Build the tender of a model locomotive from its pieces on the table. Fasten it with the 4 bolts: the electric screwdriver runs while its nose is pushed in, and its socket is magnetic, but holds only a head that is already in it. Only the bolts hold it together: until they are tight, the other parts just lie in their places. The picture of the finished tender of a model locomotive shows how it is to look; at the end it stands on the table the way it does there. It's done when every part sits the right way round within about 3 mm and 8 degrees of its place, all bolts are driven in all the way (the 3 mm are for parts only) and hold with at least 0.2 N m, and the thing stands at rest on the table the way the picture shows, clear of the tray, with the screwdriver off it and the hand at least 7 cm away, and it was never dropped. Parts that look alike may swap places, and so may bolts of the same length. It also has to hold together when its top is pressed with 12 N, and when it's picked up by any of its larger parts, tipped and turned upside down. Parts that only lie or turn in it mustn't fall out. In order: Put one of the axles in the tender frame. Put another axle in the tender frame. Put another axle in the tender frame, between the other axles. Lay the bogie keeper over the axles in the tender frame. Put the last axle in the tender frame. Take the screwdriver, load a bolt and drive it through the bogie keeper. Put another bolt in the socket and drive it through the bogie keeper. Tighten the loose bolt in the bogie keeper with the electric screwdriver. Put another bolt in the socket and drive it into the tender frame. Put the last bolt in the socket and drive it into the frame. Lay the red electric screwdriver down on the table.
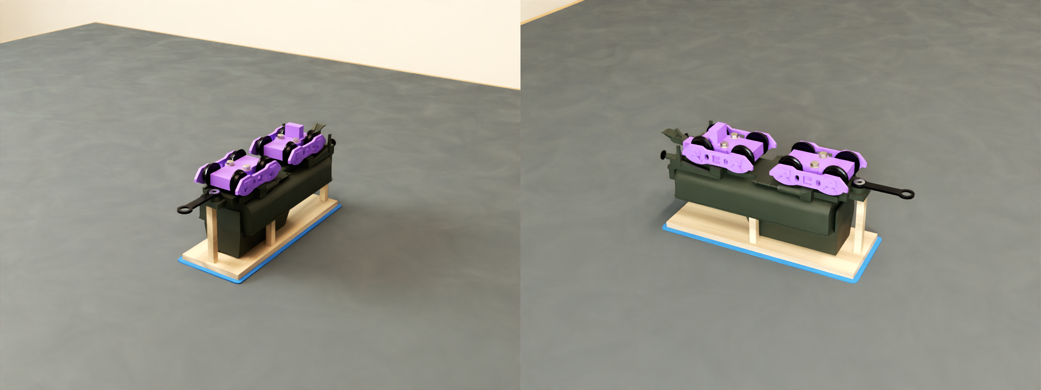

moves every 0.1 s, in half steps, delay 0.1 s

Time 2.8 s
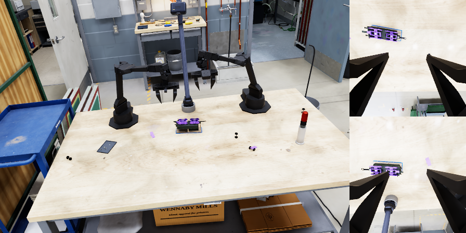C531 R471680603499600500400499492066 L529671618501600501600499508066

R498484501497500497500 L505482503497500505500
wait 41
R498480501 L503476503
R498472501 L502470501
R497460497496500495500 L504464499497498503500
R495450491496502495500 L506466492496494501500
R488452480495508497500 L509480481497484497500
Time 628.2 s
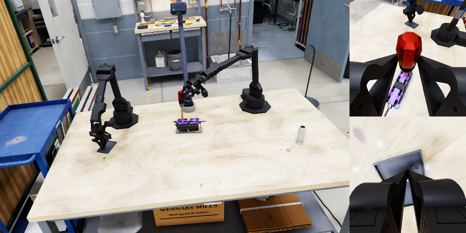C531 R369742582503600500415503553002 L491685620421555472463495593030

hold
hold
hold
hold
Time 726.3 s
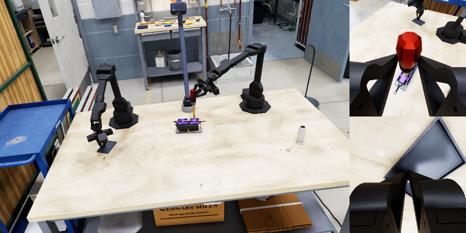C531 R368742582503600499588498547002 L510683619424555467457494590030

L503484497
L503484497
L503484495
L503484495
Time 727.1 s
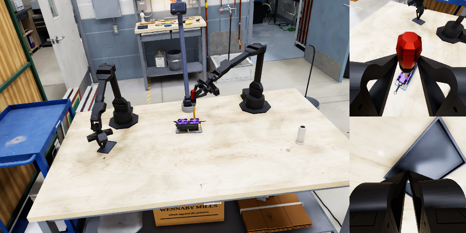C531 R368742582503600499588498547002 L510684619423555467457494590030

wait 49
L501482498
L501484498
L502486499
L501488502
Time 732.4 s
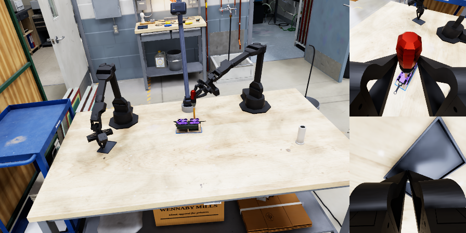C531 R368742582503600499588498547002 L510684618423555467457494590030

L501490502
L501490502
L501490502
hold
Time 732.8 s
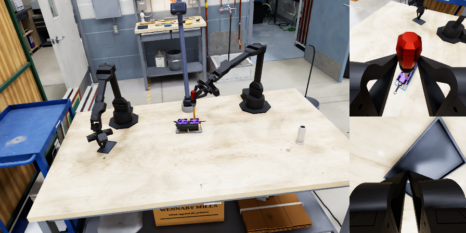C531 R368742582503600499588498547002 L510685619423555466456494590030

hold
hold
hold
hold
hold
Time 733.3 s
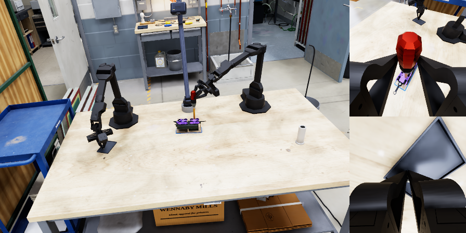C531 R368742582503600499588498547002 L510685619423555466456494590030

hold
hold
hold
hold
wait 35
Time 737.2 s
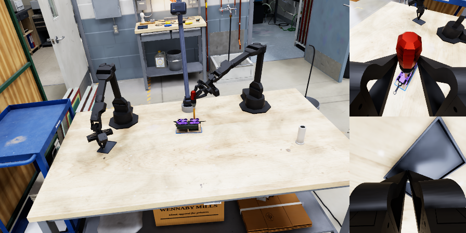C531 R368742582503600499588498547002 L510685619423555466456494590030

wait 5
L503488497496500501500
L506488492494500500500
L504490499498500499500
L500492506500502500500
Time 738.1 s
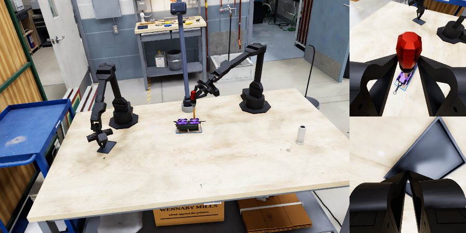C531 R368742582503600499588498547002 L510685619423555466456494590030

hold
L497490505499502502500
L500490500498502501500
L501492498
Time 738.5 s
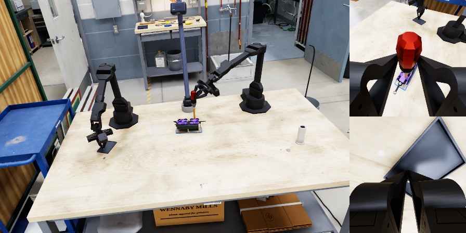C531 R368742582503600499588498547002 L510685619423555466456494590030

hold
L500492500
L500494500
L500496500500500500500
L500498500
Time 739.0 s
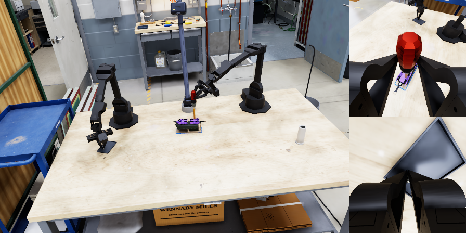C531 R368742582503600499588498547002 L510685619423555466456494590030

L500500500
L500502500499500498500
L500504500
L500506500
L500508500501502496500
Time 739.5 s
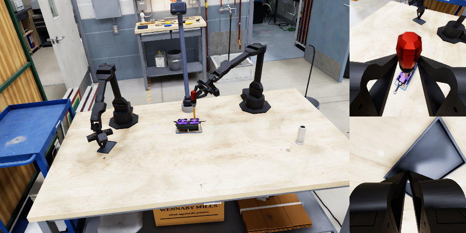C531 R368742582503600499588498547002 L510685619424555466456494590030

L500510500
L500512500
hold
L500514500
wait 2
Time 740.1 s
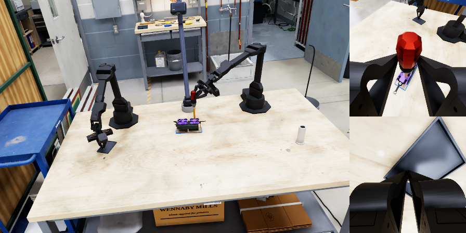C531 R368742582503600499588498547002 L510685619424555467456494590030

L502516499
hold
L502516499503502495500
L502518499
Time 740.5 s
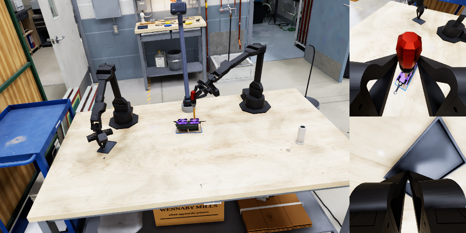C531 R368742582503600499588498547002 L510685619423555467457494590030

L502518499502500493500
L502518499
L502518499
L502520501
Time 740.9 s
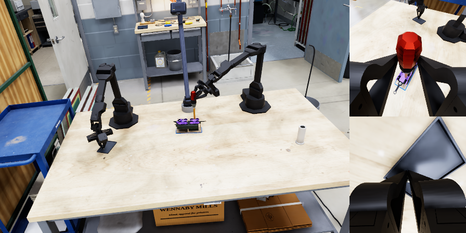C531 R368742582503600499588498547002 L510685618424555466456494590030

hold
L502522501500504494500
hold
L502524501502502491500
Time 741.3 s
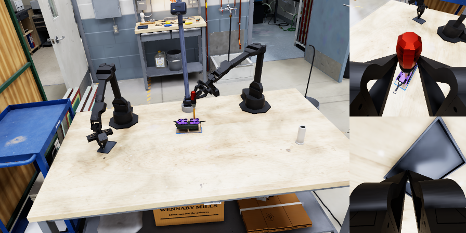C531 R368742582503600499588498547002 L510685619424555467456494590030

hold
L504524499
L502524501
L502526501
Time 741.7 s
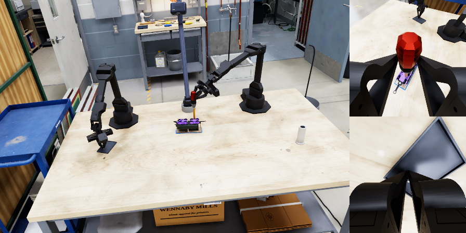C531 R368742582503600499588498547002 L510686619424556467456494590030

L502526501502504491500
hold
hold
hold
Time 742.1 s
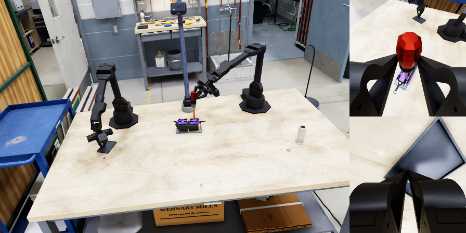C531 R368742582503600499588498547002 L510686619424556467457494590030

hold
hold
hold
hold
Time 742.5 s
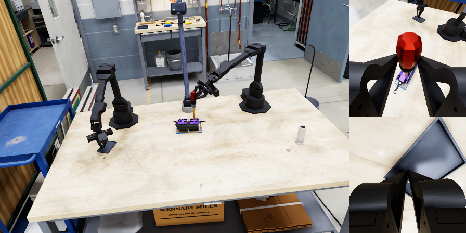C531 R368742582503600499588498547002 L510686619424556467457495590030

hold
hold
hold
hold
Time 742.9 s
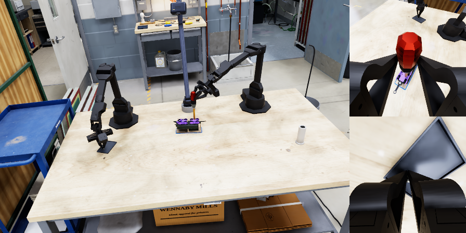C531 R368742582503600499588498547002 L510686619424556467457495590030

hold
hold
hold
hold
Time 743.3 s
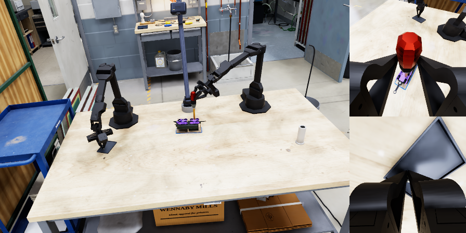C531 R368742582503600499588498547002 L510686619424556467457495590030

hold
hold
hold
hold
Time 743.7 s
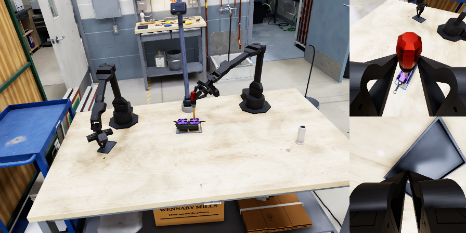C531 R368742582503600499588498547002 L510686619424556467457495590030

hold
hold
hold
hold
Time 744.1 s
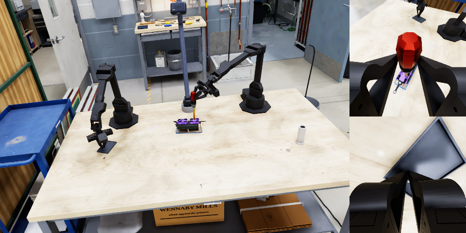C531 R368742582503600499588498547002 L510686619424556467457494590030

hold
hold
hold
L504522501
hold
L504524501
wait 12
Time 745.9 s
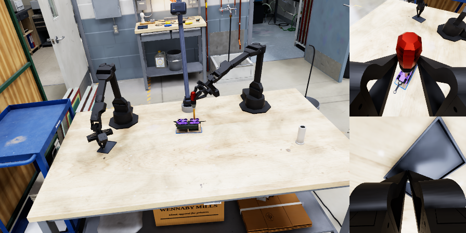C531 R368742582503600499588498547002 L510687619424557467457494590030

hold
hold
hold
hold
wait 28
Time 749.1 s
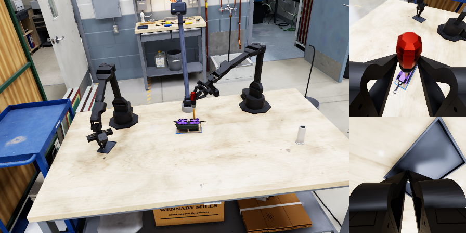C531 R368742582503600499588498547002 L510687619424557467457494590030

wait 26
R496492495498500501500 L502506499499500498500
R497476490494500502500 L499478498497500503500
R498458486492498502500 L498458499496500507500
R500440485492494502500 L500444500493500512500
R506426484491482507500 L500436500
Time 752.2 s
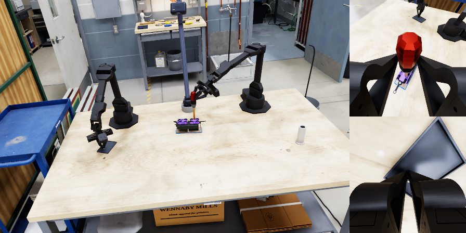C531 R368742583503600500588497547002 L510686619424557467457494590030

R517424487494466510500 L499430502
R529434494498444515500 L496418507493500512500
R541450499501422518500 L490402515493504512500
R550460500505404524500 L481394528493510512500
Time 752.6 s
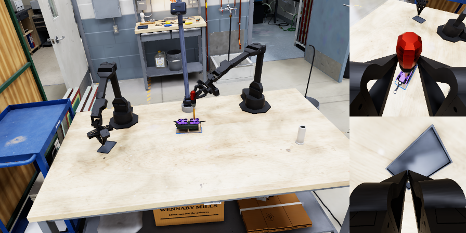C531 R370735583500600501580499560002 L510685619424557467457494590030

R556466499507390525500 L470392542496514509500
R558468498510384528500 L458390556496520507500
R555470497510382528500 L449388569498524507500
R555468495511382530500 L445394576496526507500
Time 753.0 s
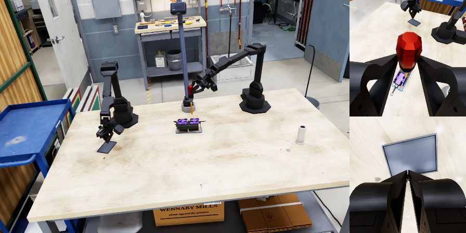C531 R378732584486599504536501593002 L506676623422556472462494592030

R557468494511382532500 L449410577497526505500
R559466496512382534500 L456428571497524505500
R561464495514382534500 L465444560497520505500
R561462495514382535500 L475464544
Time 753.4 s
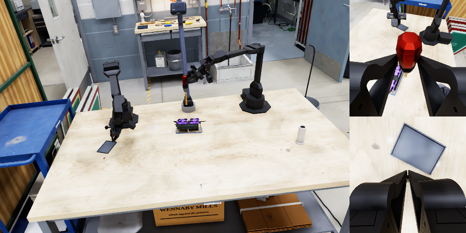C531 R386730583469595499473493596002 L498664634419556482475494597030

R562460493515384537500 L485482529499508504500
R564460492513384540500 L492492517
R571460493514384542500
R575462493515386546500
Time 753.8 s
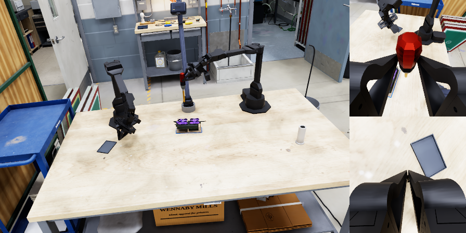C531 R397727583455587482421470553002 L495663640418556487481494598030

R579466494516388548500
R582470498517388551500
R590472502516388556500
R595474506515390560500
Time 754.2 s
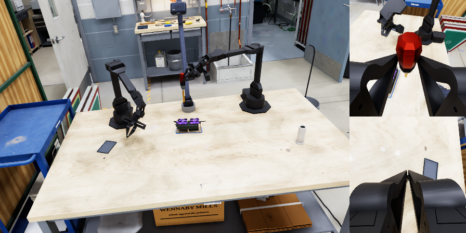C531 R407723582451579464414449503002 L495663640418556487481494598030

R601472513512392563500
R605472518508394564500
R608468522506394565500
R612468529503396568500
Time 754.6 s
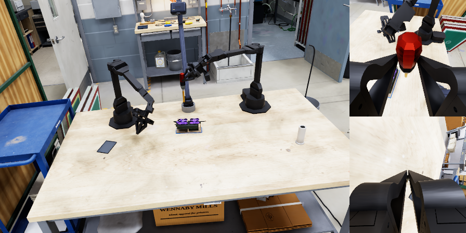C531 R422719584456567441448427456002 L495663640418556487481494598030

R614468536499396569500
R617468548493398573500
R620468558489400572500
R620468566483402573500
